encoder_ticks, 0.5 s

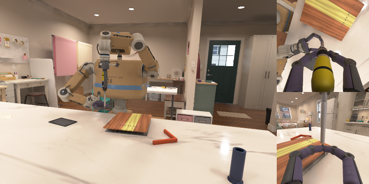R joints 48 23 -106 114 52 -27 119, 403 46 107, 71 71 -2, 71 -71 -1, 0, tips 0 -7 130, 0 6 130. L joints 138 -11 -113 66 -82 52 14, 399 43 255, 1 0 -100, 84 54 1, 25, tips 0 21 146, 0 -21 146. Torso joints 388. Base. Camera 1324 480 378, -96 -23 -16, -24 97 4
2596,2307,844,3349,2642,1736,3403,0,0,-7,130,0,6,130,3617,1923,765,2799,1117,2635,2208,25,0,21,146,0,-21,146,388,0,0,2048

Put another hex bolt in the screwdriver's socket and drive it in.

2572,2317,835,3340,2653,1768,3395,0,0,-5,128,0,1,127,3618,1923,764,2798,1116,2637,2207,10,0,-1,137,0,12,130,388,0,0,2048
